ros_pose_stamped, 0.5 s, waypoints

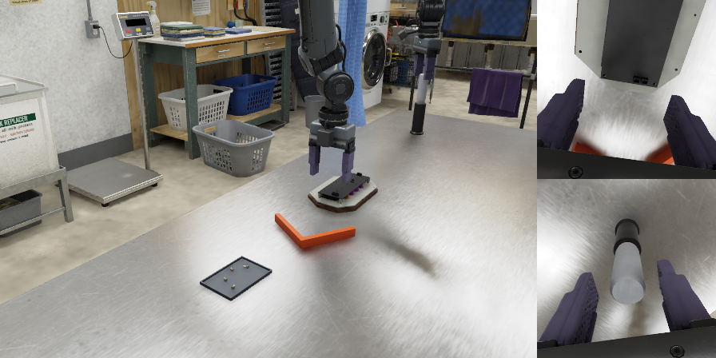R 494 -298 212, 0 0 -100, 91 -41 0, 56. L 248 372 87, -1 0 -100, -95 -31 1, 75. Base. Camera -501 1130 513, 73 -56 -39, -61 -80 0
right_pose: {position: {x: 0.4938, y: -0.2983, z: 0.2119}, orientation: {x: -0.840, y: -0.542, z: -0.001, w: 0.001}}
right_gripper: {position: 0.0562}
left_pose: {position: {x: 0.2482, y: 0.3722, z: 0.0872}, orientation: {x: 0.809, y: -0.588, z: -0.004, w: 0.000}}
left_gripper: {position: 0.0746}
base: {forward: 0.0000, left: 0.0000, turn_left: 0.000}

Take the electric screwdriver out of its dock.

right_pose: {position: {x: 0.4925, y: -0.2994, z: 0.1597}, orientation: {x: -0.840, y: -0.543, z: 0.001, w: -0.001}}
left_pose: {position: {x: 0.2485, y: 0.3718, z: 0.0873}, orientation: {x: 0.809, y: -0.588, z: -0.004, w: 0.000}}
base: {forward: 0.0006, left: 0.0003, turn_left: 0.000}
